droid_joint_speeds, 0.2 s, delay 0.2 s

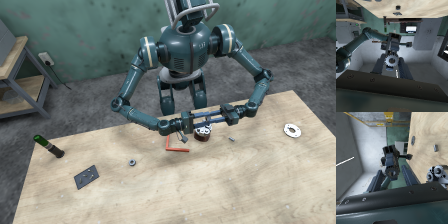R joints 46 41 -55 100 142 -44 -2, 450 -8 220, 0 100 1, 23 1 -97, 52. L joints 47 42 -56 100 142 -43 87, 450 7 220, 0 -100 0, 97 0 23, 36. Torso joints 334. Base. Camera 875 -250 907, -59 8 -80, 21 98 -5

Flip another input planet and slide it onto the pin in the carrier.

[0.00, 0.00, 0.00, 0.00, 0.00, 0.00, 0.00, 0.91, 0.00, 0.00, 0.00, 0.00, 0.00, 0.00, 0.00, 0.76, 0.000, 0.000, 0.000, 0.00]
